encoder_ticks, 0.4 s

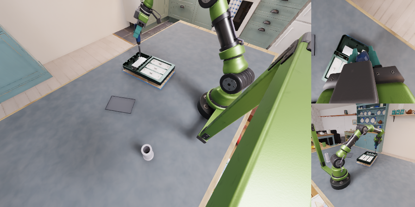R joints 16 43 11 61 0 70 -82, 608 -20 196, 36 35 -86, 72 -70 1, 34. Camera 27 448 533, 36 -41 -84, -75 -67 0
2229,2534,2168,2737,2048,2849,1117,34

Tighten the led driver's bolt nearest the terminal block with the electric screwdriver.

2223,2529,2163,2712,2031,2885,1120,0
